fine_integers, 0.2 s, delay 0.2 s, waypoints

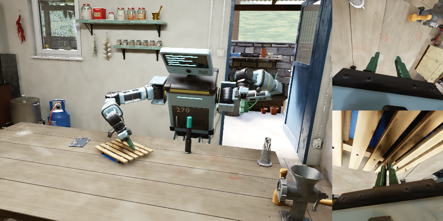R 512 -279 61, -13 51 -85, -96 -29 -2, 8. L 457 331 328, 42 0 -91, 91 0 42, 44. Base. Camera 1877 245 691, -94 -22 -26, -24 97 3
51245,-27940,6120,-21936,16229,6049,827,45735,33057,32819,19837,19809,4380,4378,0,0,0

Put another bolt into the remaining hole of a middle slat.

51248,-28011,5966,-21969,16280,5988,0,45751,33016,32791,19838,19809,4381,4378,-17,66,1
